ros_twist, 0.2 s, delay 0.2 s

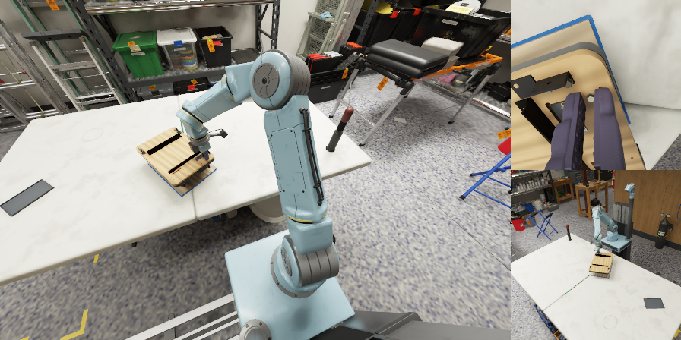R 530 188 109, 1 0 -100, -93 -38 -1, 9. Base. Camera 11 159 623, 59 -21 -78, -34 -94 0

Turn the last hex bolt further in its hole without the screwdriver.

twist: {linear: {x: 0.004, y: 0.004, z: 0.001}, angular: {x: 0.00, y: 0.00, z: 0.00}}
gripper: {position: 0.009}
cmd_vel: {linear: {x: 0.000, y: 0.000}, angular: {z: 0.00}}
